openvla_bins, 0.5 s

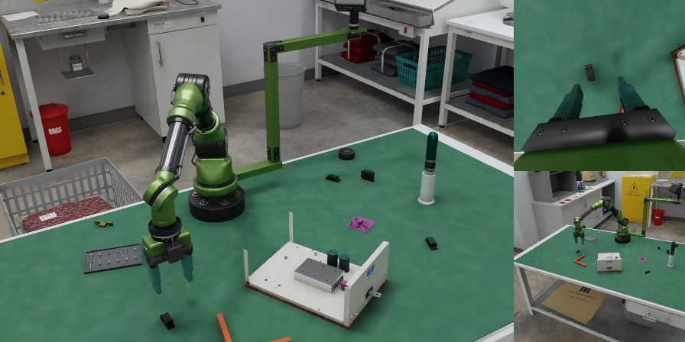R -187 242 1291, 4 88 46, 86 -27 44, 64. Camera 905, -4 -89 -46

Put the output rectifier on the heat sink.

111 166 129 127 125 127 174
